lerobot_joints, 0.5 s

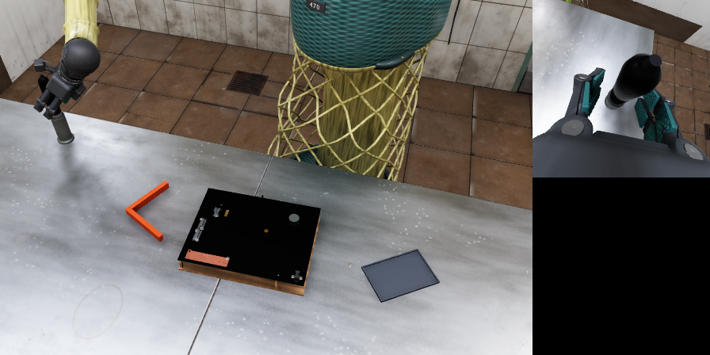R joints 98 55 63 105 55 91 -55, 763 -456 895, 22 -60 -77, -94 -35 0, 62. Torso joints 674. Base. Camera 1225 703 1762, -52 -45 -73, -65 76 0
{"j1.pos": 98.0, "j2.pos": 55.2, "j3.pos": 62.5, "j4.pos": 105.2, "j5.pos": 54.7, "j6.pos": 90.6, "j7.pos": -54.8, "grip.pos": 55, "t1.pos": 673.6, "forward.pos": 0.0, "left.pos": 0.0, "turn_left.pos": 0.0}

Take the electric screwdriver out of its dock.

{"j1.pos": 98.0, "j2.pos": 55.6, "j3.pos": 62.3, "j4.pos": 104.6, "j5.pos": 54.5, "j6.pos": 89.8, "j7.pos": -55.4, "grip.pos": 55, "t1.pos": 673.6, "forward.pos": 0.0, "left.pos": 0.0, "turn_left.pos": 0.0}
